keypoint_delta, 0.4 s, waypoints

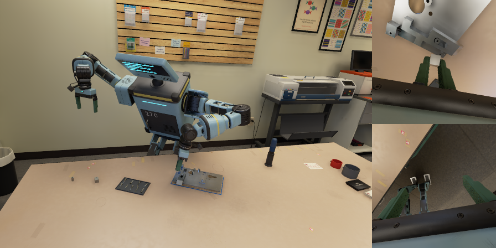R -547 440 1206, 0 100 0, -94 0 35, 110. L 7 646 969, -19 98 -1, 6 0 -100, 18. Base. Camera 731, 3 38 92, 100 -7 0

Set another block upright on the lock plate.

R500500500500500500500500500 L670525445400458527412458511 B500500500
